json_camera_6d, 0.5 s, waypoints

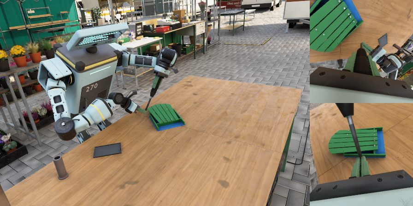R -70 52 1394, 72 38 58, 49 32 -81, 3. L 4 -100 1377, -37 92 14, -51 -8 -86, 31. Base. Camera 1484, -9 -91 -41
{"right": {"position": [-0.070, 0.052, 1.394], "rotation": [0.498, -0.866, -0.046, 0.487, 0.323, -0.811], "gripper": 0.003}, "left": {"position": [0.004, -0.100, 1.377], "rotation": [0.776, 0.393, -0.493, -0.507, -0.075, -0.859], "gripper": 0.031}, "base": [0.000, 0.000, 0.000]}

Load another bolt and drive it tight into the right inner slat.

{"right": {"position": [-0.069, 0.050, 1.394], "rotation": [0.492, -0.869, -0.052, 0.487, 0.325, -0.811], "gripper": 0.022}, "left": {"position": [0.003, -0.100, 1.377], "rotation": [0.775, 0.396, -0.493, -0.506, -0.078, -0.859], "gripper": 0.000}, "base": [0.000, 0.000, 0.000]}
